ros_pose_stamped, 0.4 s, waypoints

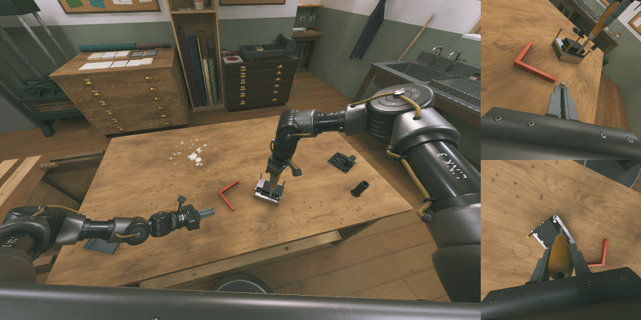R 547 -138 215, 0 0 -100, -74 67 0, 34. L 430 145 100, 44 -80 -42, -74 -58 34, 4. Base. Camera 127 3 801, 66 2 -75, 3 -100 0
right_pose: {position: {x: 0.5466, y: -0.1380, z: 0.2148}, orientation: {x: -0.408, y: 0.913, z: 0.001, w: 0.003}}
right_gripper: {position: 0.0342}
left_pose: {position: {x: 0.4303, y: 0.1450, z: 0.1002}, orientation: {x: 0.793, y: -0.282, z: 0.405, w: 0.358}}
left_gripper: {position: 0.0039}
base: {forward: 0.0000, left: 0.0000, turn_left: 0.000}

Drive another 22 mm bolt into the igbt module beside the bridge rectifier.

right_pose: {position: {x: 0.5467, y: -0.1389, z: 0.2097}, orientation: {x: -0.406, y: 0.914, z: 0.002, w: 0.006}}
right_gripper: {position: 0.0000}
left_pose: {position: {x: 0.4485, y: 0.0449, z: 0.1078}, orientation: {x: 0.684, y: -0.368, z: 0.529, w: 0.342}}
left_gripper: {position: 0.0001}
